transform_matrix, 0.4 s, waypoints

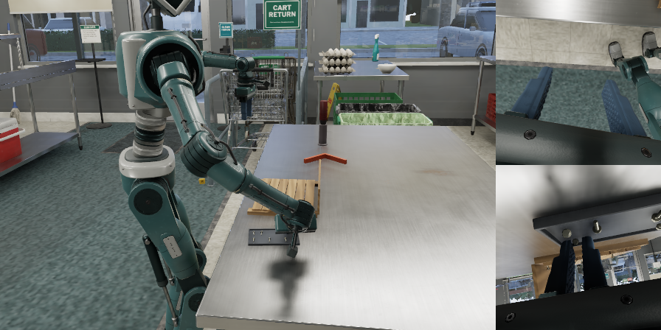R 364 -316 18, 14 79 -60, -99 17 0, 10. L 373 336 230, 0 0 -100, -50 -86 1, 56. Base. Camera -9 -1483 631, 19 93 -32, 98 -21 -2
right matrix: -0.102 -0.985 0.138 0.364 -0.593 0.171 0.787 -0.316 -0.799 -0.002 -0.602 0.018; gripper: 0.010
left matrix: 0.865 -0.502 -0.005 0.373 -0.502 -0.865 -0.004 0.336 -0.002 0.006 -1.000 0.230; gripper: 0.056
base: 0.000 0.000 0.000

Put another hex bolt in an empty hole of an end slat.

right matrix: -0.101 -0.985 0.138 0.364 -0.593 0.171 0.787 -0.317 -0.798 -0.002 -0.602 0.019; gripper: 0.000
